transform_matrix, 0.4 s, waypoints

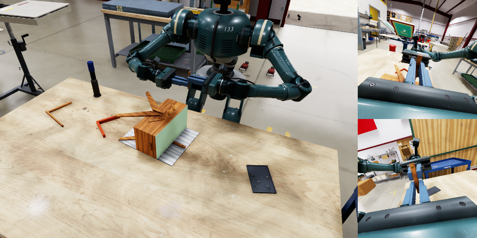R 458 -8 335, -1 100 -2, 100 1 0, 10. L 457 12 360, 0 -100 0, -100 0 -1, 10. Base. Camera 1320 350 860, -72 -33 -61, -42 91 1
right matrix: -0.002 1.000 -0.009 0.458 0.018 0.009 1.000 -0.008 1.000 0.002 -0.018 0.335; gripper: 0.010
left matrix: -0.007 -1.000 -0.001 0.457 0.003 0.001 -1.000 0.012 1.000 -0.007 0.003 0.360; gripper: 0.010
base: 0.000 0.000 0.000

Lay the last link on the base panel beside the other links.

right matrix: -0.004 1.000 -0.007 0.458 0.018 0.007 1.000 -0.009 1.000 0.004 -0.018 0.335; gripper: 0.000
left matrix: -0.003 -1.000 -0.001 0.457 -0.005 0.001 -1.000 0.012 1.000 -0.003 -0.005 0.360; gripper: 0.026
